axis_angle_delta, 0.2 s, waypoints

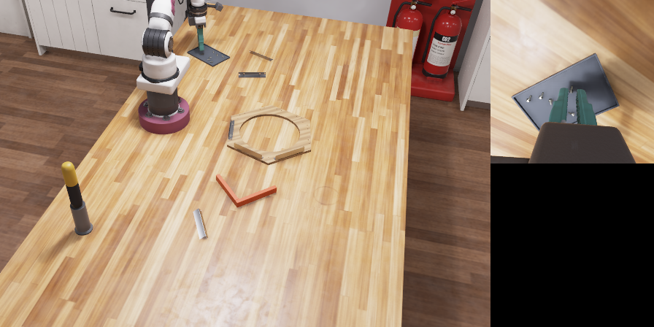R -9 436 42, 3 1 -100, -47 88 0, 11. Camera 603 -1361 1107, -17 73 -66, 97 25 2

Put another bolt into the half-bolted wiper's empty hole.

position: 1.1 0.5 -2.2
